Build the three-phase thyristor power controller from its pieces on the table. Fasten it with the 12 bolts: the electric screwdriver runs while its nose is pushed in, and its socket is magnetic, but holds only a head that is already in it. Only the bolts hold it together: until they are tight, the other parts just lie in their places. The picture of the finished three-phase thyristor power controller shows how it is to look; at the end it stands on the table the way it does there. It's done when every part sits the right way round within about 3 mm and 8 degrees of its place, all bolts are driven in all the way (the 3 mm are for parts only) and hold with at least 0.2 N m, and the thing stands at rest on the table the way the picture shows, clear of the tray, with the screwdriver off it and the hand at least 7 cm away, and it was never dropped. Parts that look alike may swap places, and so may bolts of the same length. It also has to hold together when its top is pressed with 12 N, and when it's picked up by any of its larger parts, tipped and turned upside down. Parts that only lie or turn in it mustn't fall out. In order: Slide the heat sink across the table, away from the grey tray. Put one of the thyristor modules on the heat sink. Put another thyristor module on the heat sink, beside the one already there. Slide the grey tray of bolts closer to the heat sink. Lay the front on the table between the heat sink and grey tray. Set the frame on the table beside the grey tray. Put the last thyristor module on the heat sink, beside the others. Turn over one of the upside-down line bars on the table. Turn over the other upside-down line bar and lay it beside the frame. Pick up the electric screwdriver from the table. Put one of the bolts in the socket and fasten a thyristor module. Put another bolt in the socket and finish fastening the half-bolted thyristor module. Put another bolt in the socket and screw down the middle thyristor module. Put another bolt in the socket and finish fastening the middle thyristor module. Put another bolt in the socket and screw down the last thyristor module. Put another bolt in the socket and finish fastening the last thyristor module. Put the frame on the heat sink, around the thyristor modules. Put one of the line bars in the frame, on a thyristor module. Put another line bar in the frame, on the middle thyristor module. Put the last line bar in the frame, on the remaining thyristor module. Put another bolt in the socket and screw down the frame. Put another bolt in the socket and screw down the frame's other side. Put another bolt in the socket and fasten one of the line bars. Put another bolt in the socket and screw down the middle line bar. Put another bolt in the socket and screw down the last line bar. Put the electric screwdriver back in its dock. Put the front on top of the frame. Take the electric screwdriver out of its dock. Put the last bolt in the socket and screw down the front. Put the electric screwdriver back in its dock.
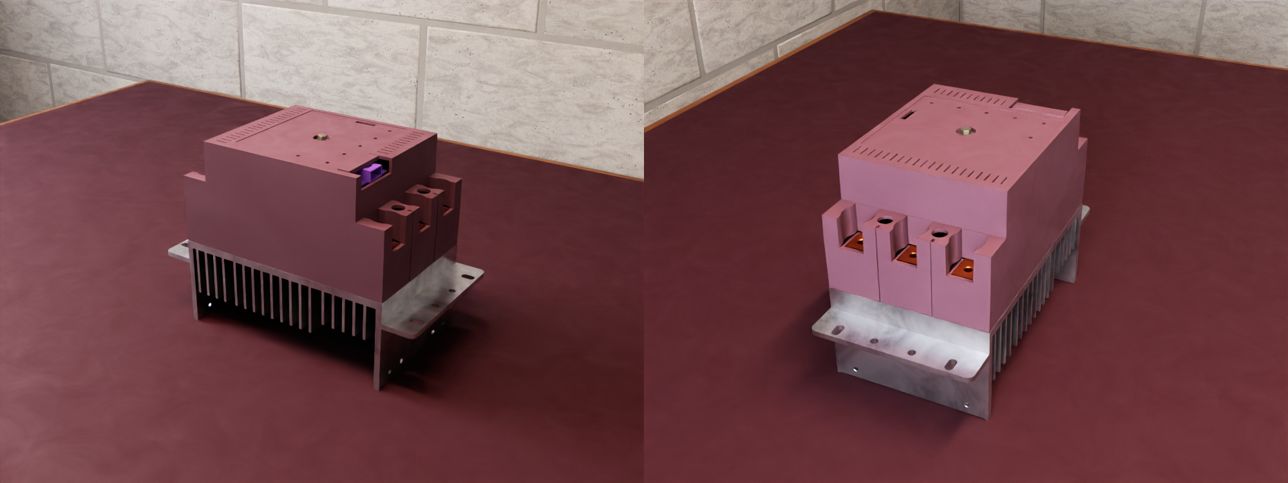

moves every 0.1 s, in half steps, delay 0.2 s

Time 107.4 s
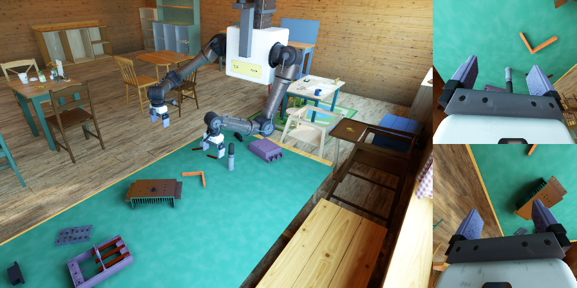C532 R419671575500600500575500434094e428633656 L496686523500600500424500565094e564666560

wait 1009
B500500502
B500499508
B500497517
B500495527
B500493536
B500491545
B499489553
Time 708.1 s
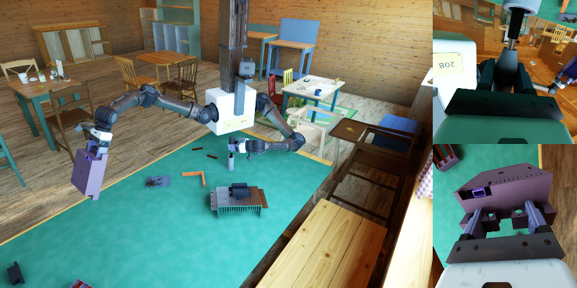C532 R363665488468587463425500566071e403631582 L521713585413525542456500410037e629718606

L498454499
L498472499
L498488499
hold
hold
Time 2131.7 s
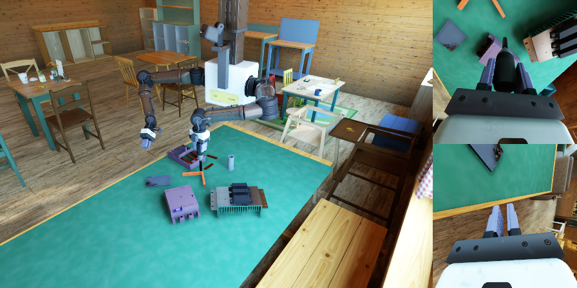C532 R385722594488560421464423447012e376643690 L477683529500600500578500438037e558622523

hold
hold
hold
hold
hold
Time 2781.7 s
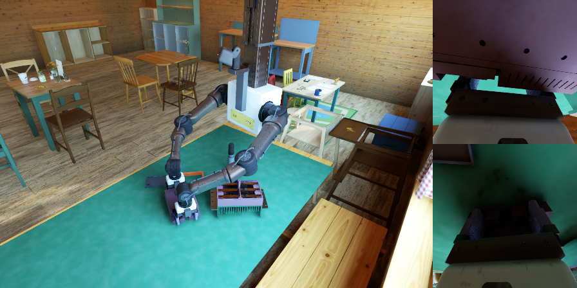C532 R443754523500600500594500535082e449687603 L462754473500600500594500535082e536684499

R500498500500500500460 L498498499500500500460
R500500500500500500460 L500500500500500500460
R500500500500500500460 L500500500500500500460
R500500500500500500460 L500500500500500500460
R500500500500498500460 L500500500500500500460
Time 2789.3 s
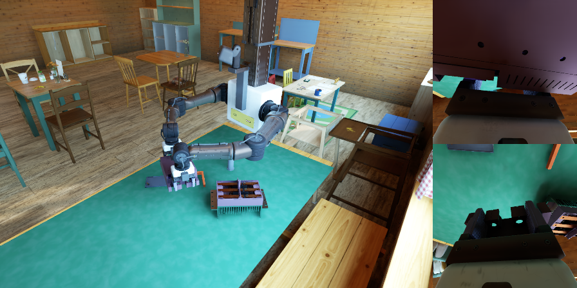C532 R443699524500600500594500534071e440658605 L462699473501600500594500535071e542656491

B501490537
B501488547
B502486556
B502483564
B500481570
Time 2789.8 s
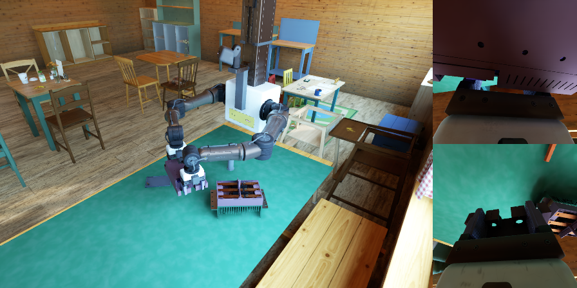C532 R450699516500600500591500542071e440658596 L473699467501600500590500543071e553656493

B499479576
B499478580
B498478582
B496478582
B494479581
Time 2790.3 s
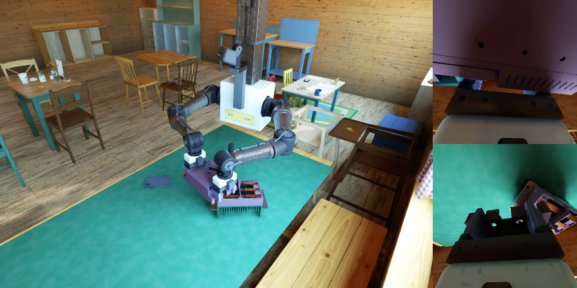C532 R477699499500600500575500566071e445658574 L513699459501600500575500566071e581656503

B493480578
B493482574
B493483568
B493486561
B493489552
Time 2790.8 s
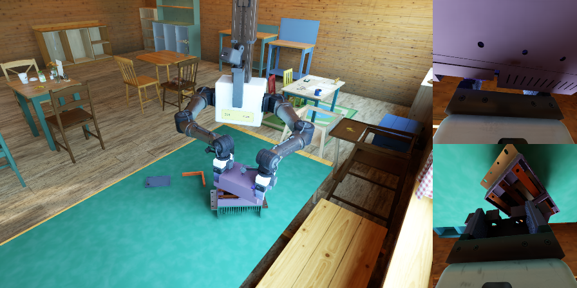C532 R511699492500600500554500584071e458658555 L556699463501600500553500585071e608656526

B494491543
B495493532
B497496521
B498498510
hold
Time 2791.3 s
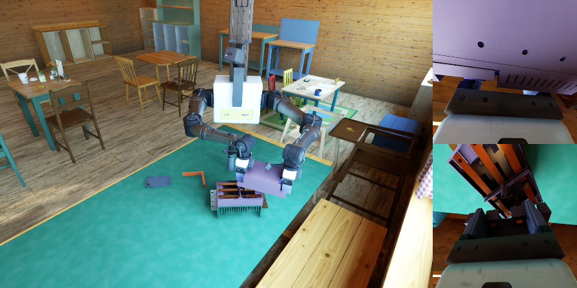C532 R532699494500600500538500592071e470658546 L582699473501600500538500593071e623656545

hold
hold
hold
hold
hold
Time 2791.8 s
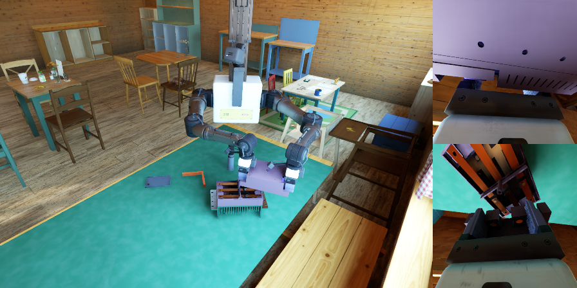C532 R535699494500600500536500593071e471658545 L585699475501600500535500594071e624656547

hold
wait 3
R500500500500500500500 L500500500500500500500
R500508500 L500508500
R500522500e500522500 L500520500e500522500
R500528500 L500528500
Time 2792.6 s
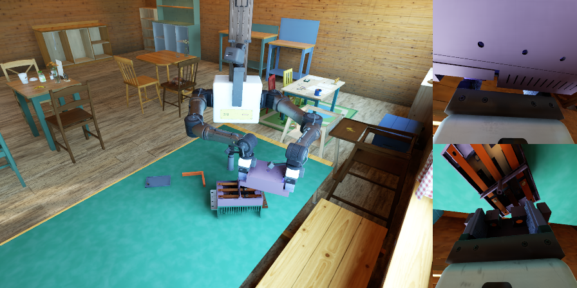C532 R535699494500600500536500593071e471658545 L585699475501600500535500594071e624656547

R500522500 L500522500
hold
hold
hold
hold
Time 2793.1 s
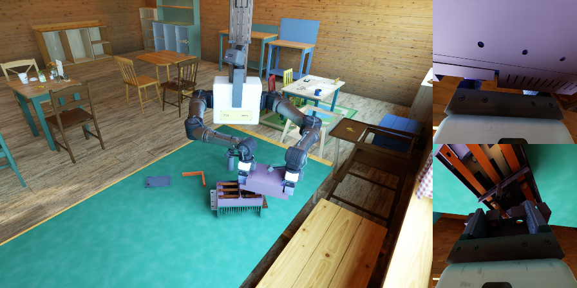C532 R535704494500600500536500593071e471662545 L585704475501600500535500594071e624660547

hold
hold
R496498499 L497498500
R480496499500494500500 L484498513500494500500
R459496500500486500500 L467496527500486500500
R438492500500480500500 L447494539500480500500
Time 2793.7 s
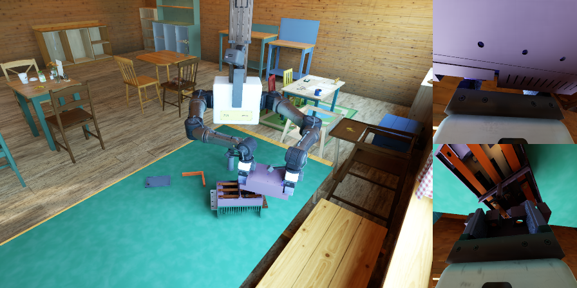C532 R535704494500600500536500593071e471662545 L585704475501600500535500594071e624660547

R423490499500476500500 L435492547500476500500
R416488498500472500500 L427492551500474500500
R415490499500472500500 L424492551499472502500
R418490499500472500500e432490516 L421492551500474503500e482494493
R424492497501474498500 L424494548502474501500
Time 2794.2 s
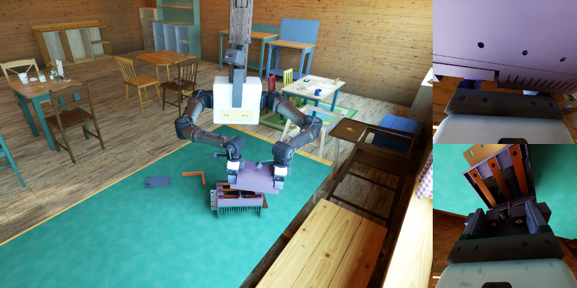C532 R518702494500600500517500599071e456662547 L571702485501600500516500599071e624660547

R446504497501480498500 L443504534500482500500
R471520497500490500500 L470520517499490502500
R493516499 L491516508
R500508500501500498500
L498498499
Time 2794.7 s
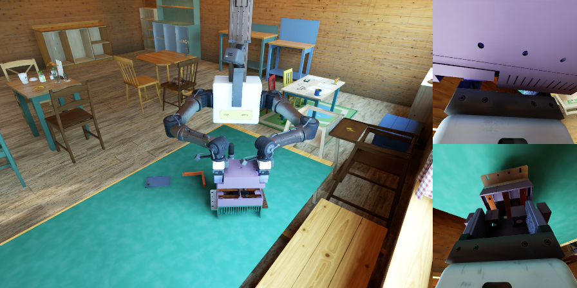C532 R502702494500600500498500600071e443661551 L556703495501600500497500600071e620661546

hold
hold
hold
hold
R501498498
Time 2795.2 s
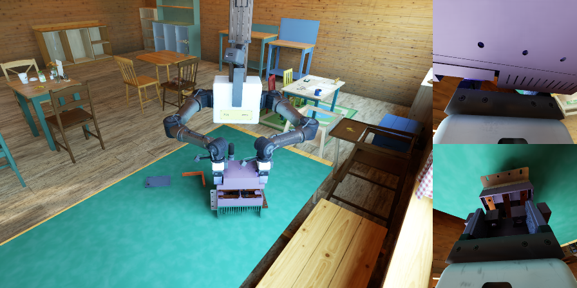C532 R501704494500600500497500600071e443662551 L555704496501600500496500600071e620661546

hold
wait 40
R500502500 L500502500
R502510501 L500510500
R502520501 L500522500
R499532502 L500532500
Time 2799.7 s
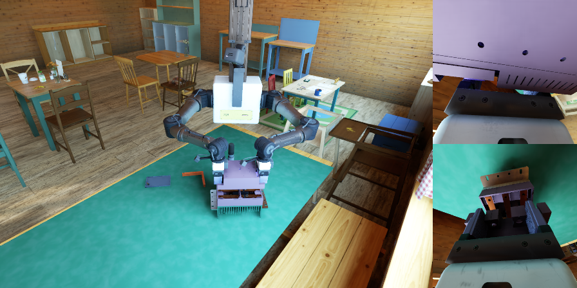C532 R502704494500600500497500600071e443662551 L555704496501600500496500600071e620661546

R500536500 L500536500
R500540500 L500540500
R500538497 L500540500
R501538498 L501540498
R501530498 L501532498
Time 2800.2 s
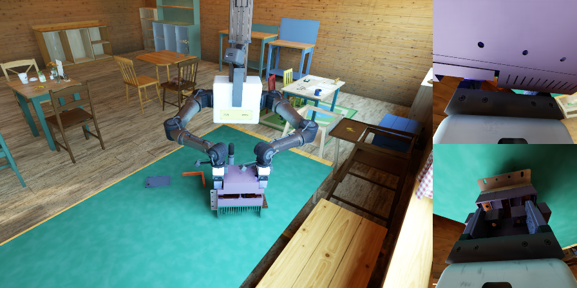C532 R502711494500600500497500600071e443667551 L555712496501600500496500600071e620666546

L500516500
hold
L498498499500502500500
R500498500
hold
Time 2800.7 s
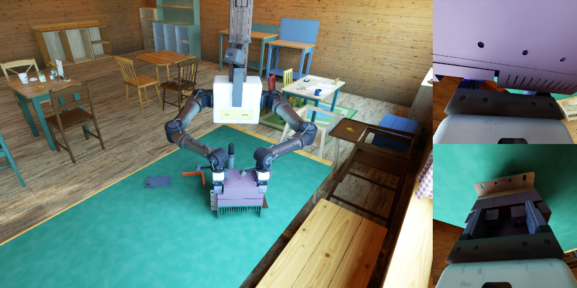C532 R502719494499600500497500600071e443670551 L555719496500600500496500600071e620669546

R500500500501500498500
hold
R501498498
hold
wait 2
L500500500
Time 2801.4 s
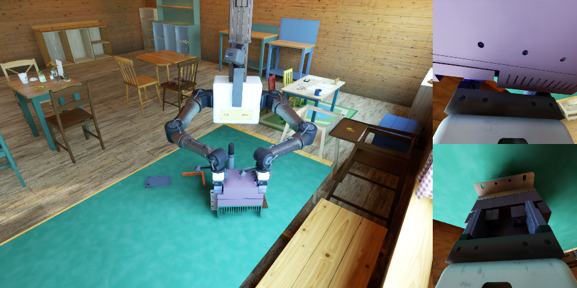C532 R502719494500600500497500600071e443670551 L555719496500600501496499600071e620669546

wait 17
R501500498 L500502500
R501504498 L502504501
R501508498 L502508501
R498508499 L500510500
R498508499 L498510499499502502500
R498508499 L499508502
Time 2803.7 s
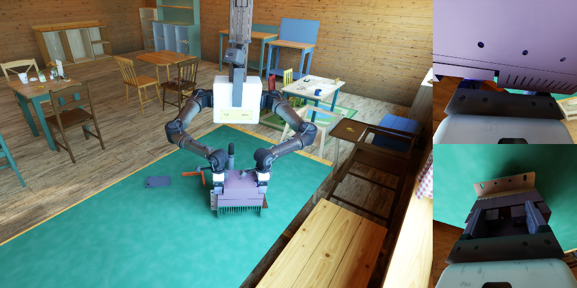C532 R502720494500600500497500600071e444671551 L556720496501600501496499600071e620670546

R500504500 L500504500
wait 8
R500504500
hold
hold
hold
hold
hold
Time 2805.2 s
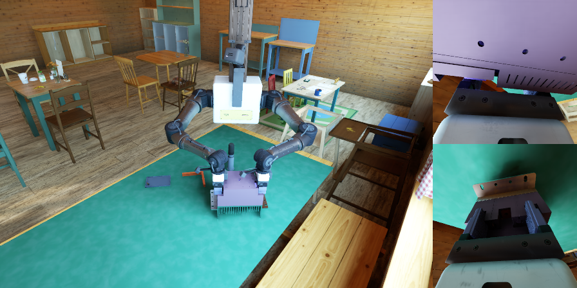C532 R502721494500600500497500600071e443671551 L555721496500600500496500600071e620671547

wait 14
R500502500
L500502500
R500502500500500500514 L500502500501500498514
R500502500500500500511 L500502500501500498511
hold
hold
hold
hold
R499492502 L503492500
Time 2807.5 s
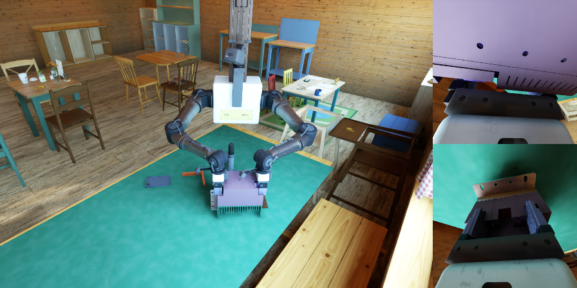C532 R502721494500600500497500600073e443671551 L555721496500600501496499600085e620671546

R496480502 L504480501
R493472499 L506470499
R491468498 L508468499
R486458498e490472500 L513458500e514472502
R480440499 L520438501
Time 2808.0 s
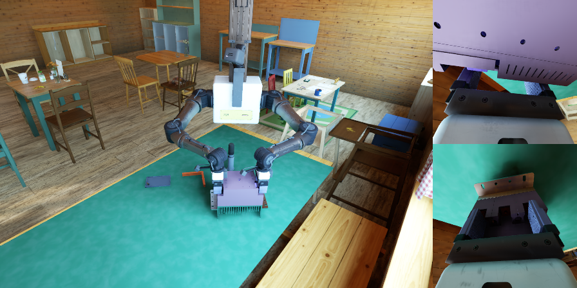C532 R501718494500600500497500600082e443670552 L556718496500600501496499600082e620669546

R477434499 L524432499
R480444499 L521442499
R487466500 L513464500500500500500
R493484499 L506484499
hold
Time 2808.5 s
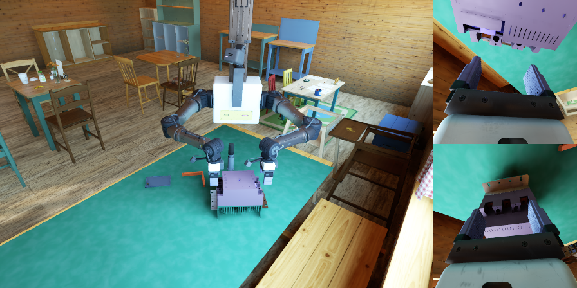C532 R496704494500600500497500600082e439662552 L561704496500600500496500600082e625661547

hold
hold
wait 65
L499500504500500500478
L491496524
L480490546
